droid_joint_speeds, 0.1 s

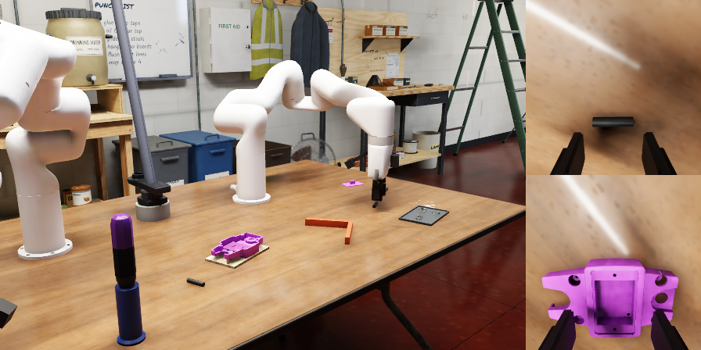R joints 1 37 -35 102 27 49 -97, 557 -609 58, 0 0 -100, 77 -64 0, 68. L joints 61 -68 -92 135 -75 73 -139, 391 574 51, 0 1 -100, -46 89 1, 53. Camera 1303 -649 472, -75 62 -24, 64 77 -2

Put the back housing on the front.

[-0.02, 0.07, 0.05, 0.01, 0.04, -0.08, -0.01, 0.24, 0.00, 0.00, 0.00, 0.00, 0.00, 0.00, 0.00, 0.40]
